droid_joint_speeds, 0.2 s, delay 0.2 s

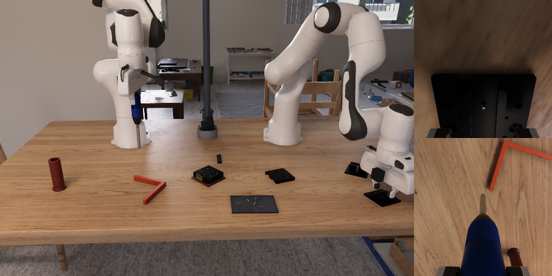R joints 15 -33 1 154 1 59 -64, 400 -260 309, 0 0 -100, 98 -17 0, 35. L joints -33 32 10 124 -12 25 -84, 578 570 35, 1 0 -100, 94 33 1, 47. Camera 1541 -49 631, -92 3 -38, 3 100 0

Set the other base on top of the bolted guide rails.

[0.00, 0.00, 0.00, 0.00, 0.00, 0.00, 0.00, 1.00, 0.01, 0.05, -0.01, -0.03, -0.01, -0.02, 0.01, 0.41]
